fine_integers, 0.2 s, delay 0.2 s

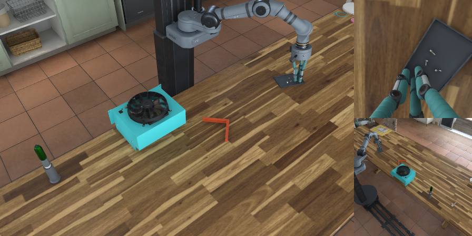R 690 273 21, 18 -3 -98, -64 -76 -9, 15. Base. Camera 1417 -1091 1205, -56 40 -72, 61 79 -4
69032,27267,2111,-29082,10676,-2829,1469,0,0,0

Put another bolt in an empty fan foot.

69003,27283,1778,-29070,10664,-2852,1473,1,-8,0
